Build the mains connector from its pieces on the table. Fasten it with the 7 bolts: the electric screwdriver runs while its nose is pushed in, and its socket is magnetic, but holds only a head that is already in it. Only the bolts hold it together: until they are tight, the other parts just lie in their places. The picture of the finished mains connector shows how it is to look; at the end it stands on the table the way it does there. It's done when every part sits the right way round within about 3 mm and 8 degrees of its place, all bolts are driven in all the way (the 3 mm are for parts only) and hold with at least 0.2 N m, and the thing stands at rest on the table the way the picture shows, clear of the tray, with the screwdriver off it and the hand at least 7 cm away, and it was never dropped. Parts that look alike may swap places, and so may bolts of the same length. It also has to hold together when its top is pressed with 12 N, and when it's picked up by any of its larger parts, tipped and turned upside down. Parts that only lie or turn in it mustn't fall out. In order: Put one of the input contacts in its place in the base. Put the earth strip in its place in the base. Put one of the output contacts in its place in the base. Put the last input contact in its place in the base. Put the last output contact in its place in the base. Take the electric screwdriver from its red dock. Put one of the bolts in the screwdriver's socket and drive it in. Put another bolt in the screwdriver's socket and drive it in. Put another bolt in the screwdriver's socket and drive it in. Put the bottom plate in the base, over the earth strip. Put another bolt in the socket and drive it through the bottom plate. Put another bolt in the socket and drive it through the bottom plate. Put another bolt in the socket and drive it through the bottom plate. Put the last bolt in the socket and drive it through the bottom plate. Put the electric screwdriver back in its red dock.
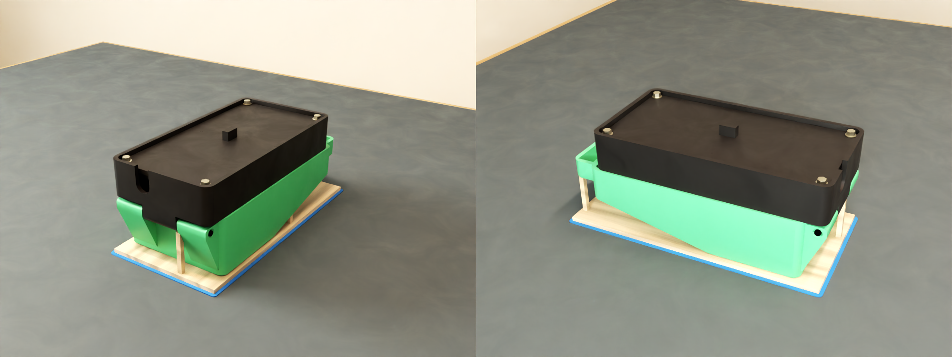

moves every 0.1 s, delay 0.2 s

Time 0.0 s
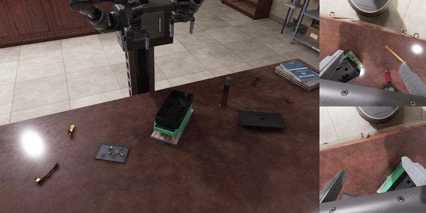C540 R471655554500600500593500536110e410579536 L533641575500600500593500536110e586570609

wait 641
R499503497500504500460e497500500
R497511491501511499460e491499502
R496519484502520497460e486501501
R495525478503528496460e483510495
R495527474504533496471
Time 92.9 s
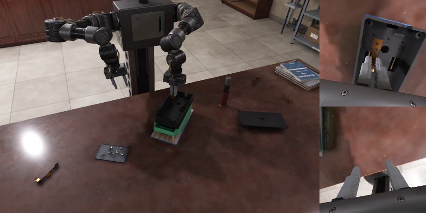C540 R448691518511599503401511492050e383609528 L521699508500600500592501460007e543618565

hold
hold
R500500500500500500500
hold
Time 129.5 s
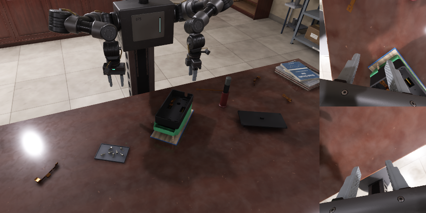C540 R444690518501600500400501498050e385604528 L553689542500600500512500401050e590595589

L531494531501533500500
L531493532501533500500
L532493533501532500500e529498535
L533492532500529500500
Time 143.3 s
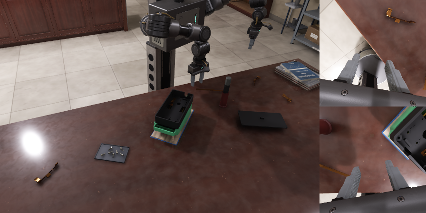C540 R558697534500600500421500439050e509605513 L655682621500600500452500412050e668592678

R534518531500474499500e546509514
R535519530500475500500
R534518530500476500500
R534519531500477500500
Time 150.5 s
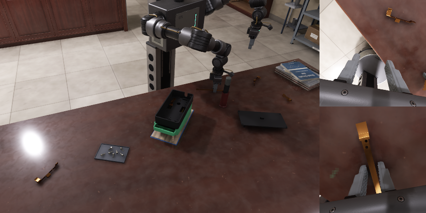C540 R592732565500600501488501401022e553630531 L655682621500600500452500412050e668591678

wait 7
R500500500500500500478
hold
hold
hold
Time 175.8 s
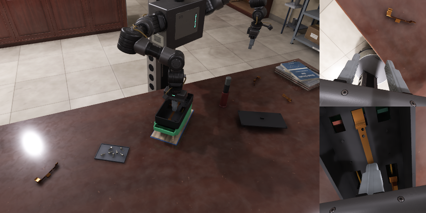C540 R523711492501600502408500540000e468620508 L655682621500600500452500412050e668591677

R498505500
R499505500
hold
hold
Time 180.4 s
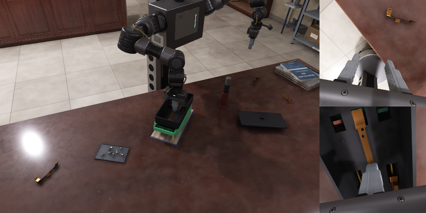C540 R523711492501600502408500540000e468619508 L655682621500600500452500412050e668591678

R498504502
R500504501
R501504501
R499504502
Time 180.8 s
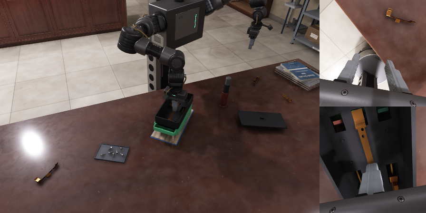C540 R523711492501600501408500540000e468619508 L655682621500600500452500412050e668591678

R498504503
R500504501
R501504500
R499504500
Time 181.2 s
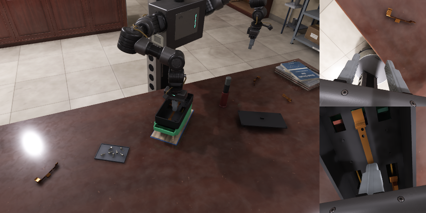C540 R523711493501600501408500540000e468619508 L655682621500600500452500412050e668591678

R497504500
R499505499
R500505498
R498505499
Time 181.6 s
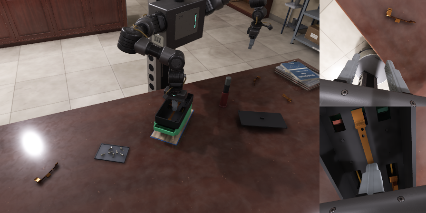C540 R523711493501600502408500539000e468619508 L655682621500600500452500412050e668591678

R497505499
R498505499
R500505498
R498505499
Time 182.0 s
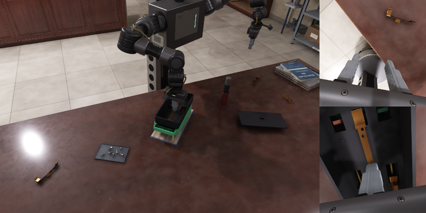C540 R523711493501600502408500539000e468619508 L655682621500600500452500412050e668591678

R496505500
R497505500
R499505500
hold
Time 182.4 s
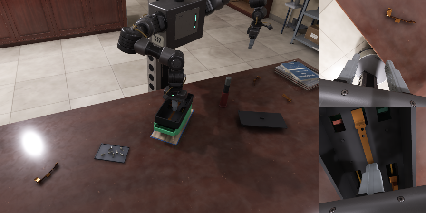C540 R523711493501600502408501539000e467620508 L655682621500600500452500412050e668591678

hold
hold
hold
hold
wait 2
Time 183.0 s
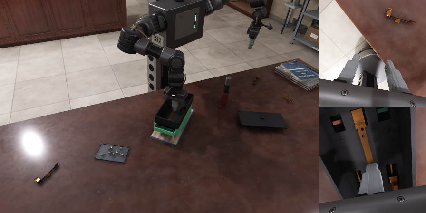C540 R523711493501600501408500540000e468619508 L655682621500600500452500412050e668591677

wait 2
R498505501
R497504501
hold
R500504499
hold
R498504500
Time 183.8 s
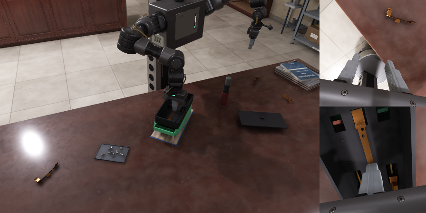C540 R523711493501600501408500539000e468620508 L655682621500600500452500412050e668591678

hold
R500505499
hold
R497505500
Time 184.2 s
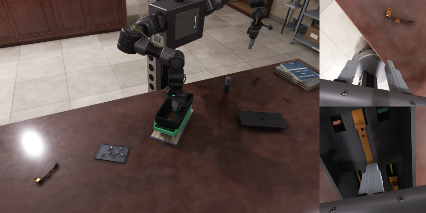C540 R523711492501600502408500539000e468620508 L655682621500600500452500412050e668591678

hold
R500505499
R501505500
R498505502
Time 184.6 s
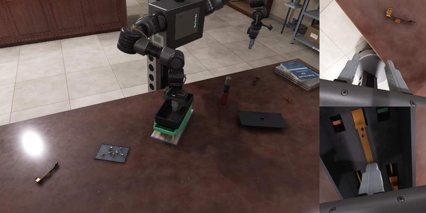C540 R523711492501600502408500539000e468620508 L655682621500600500452500412050e668591678

R498505502
R501505501
hold
R498505501
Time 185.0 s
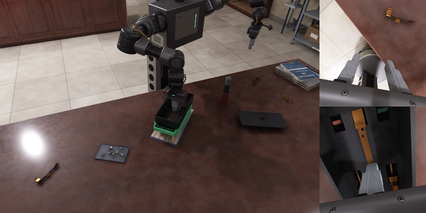C540 R523711493501600501408500540000e468620508 L655682621500600500452500412050e668591677

R498505501
R501505500
R502505499
R501505499
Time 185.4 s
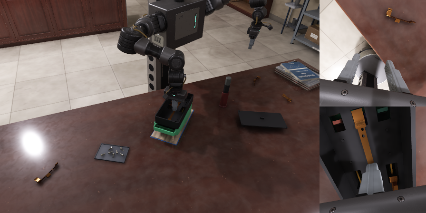C540 R523711493501600501408500540000e468620508 L655682621500600500452500412050e668591678

R499505500
hold
hold
hold
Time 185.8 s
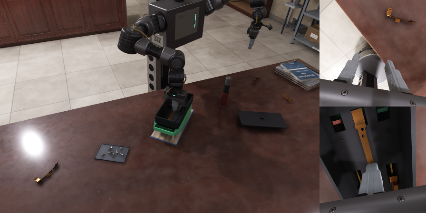C540 R523711493501600501408500540000e468620508 L655682621500600500452500412050e668591678

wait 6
R501504499e502498500
R502504498
R500504499
R497504501
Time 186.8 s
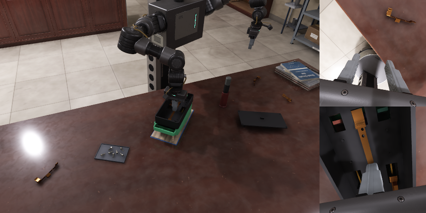C540 R523711493501600502408500540000e469619508 L655682621500600500452500412050e668592678

R498504501
R501504500
R500504500
R498504501
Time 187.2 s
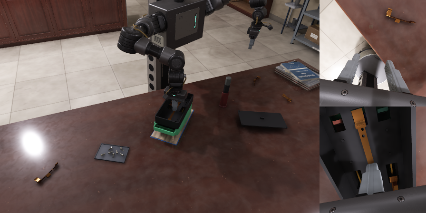C540 R523711493501600501408500540000e468619508 L655682621500600500452500412050e668591678

R499504501
R502504499
R500504500
R497504501
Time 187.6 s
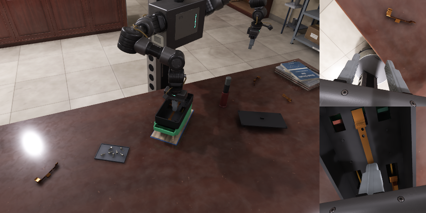C540 R523711493501600501408500540000e468619508 L655682621500600500452500412050e668591678

R498504500
R500504498
R499504498
R496504499
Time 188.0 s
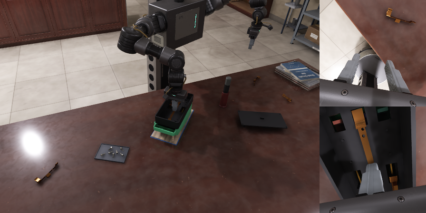C540 R523711493501600502408500539000e468619508 L655682621500600500452500412050e668591678

R498504498
R502504498
R501504498
R497505500
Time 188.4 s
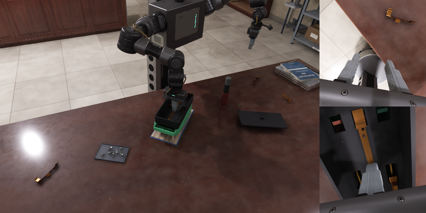C540 R523711492501600502408500540000e468619508 L655682621500600500452500412050e668591678

hold
R498505500
R499505500
hold
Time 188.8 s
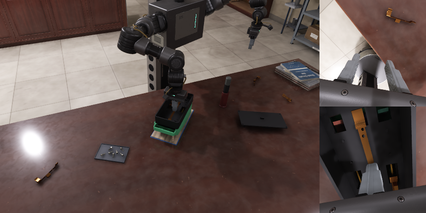C540 R523711492501600501408501539000e468619508 L655682621500600500452500412050e668591678

hold
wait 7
R497504501
hold
R499504499
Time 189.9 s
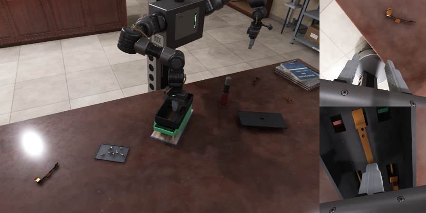C540 R523711492501600501408501539000e468619508 L655682621500600500452500412050e668592678

R501504497
R498504498
R495504499
R498504499
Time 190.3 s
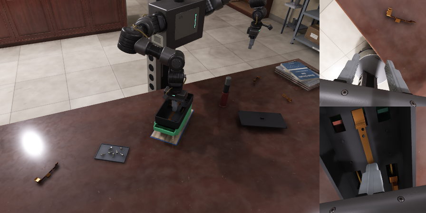C540 R523711492501600502408500539000e468619508 L655682621500600500452500412050e668591678

R500505498
R499504500
R497504501
R500504501
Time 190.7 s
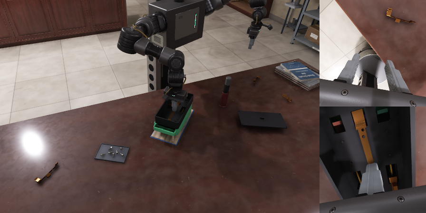C540 R522711492501600502408500540000e468620508 L655682621500600500452500412050e668591678

R502504500
R500504501
R497504502
R500504502
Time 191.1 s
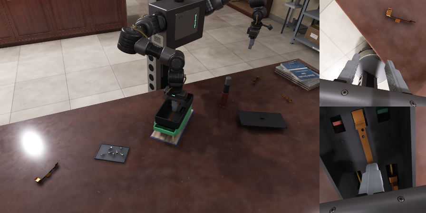C540 R522711492501600501408500540000e468620508 L655682621500600500452500412050e668591677

R502504501
R501502501
R498502501
R500502500
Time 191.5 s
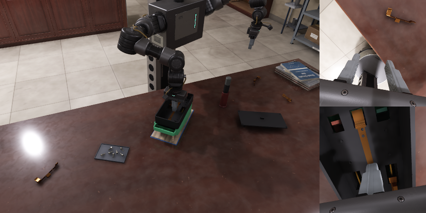C540 R522712493501600502408500540000e468620508 L655682621500600500452500412050e668591678

R503503498e504498499
R502503498
R499503498
hold
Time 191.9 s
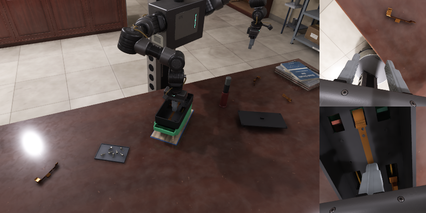C540 R523712493501600502408500540000e469619508 L655682621500600500452500412050e668591677

hold
hold
hold
hold
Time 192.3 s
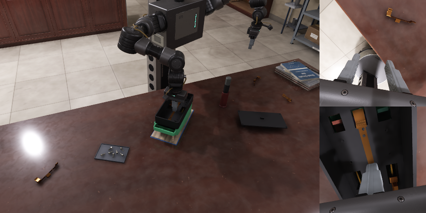C540 R523712493501600502408500539000e468619508 L655682621500600500452500412050e668591677

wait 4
R499500499
R499494499
R500486499500500500540
R500476500500500500540
R500472501500500500540
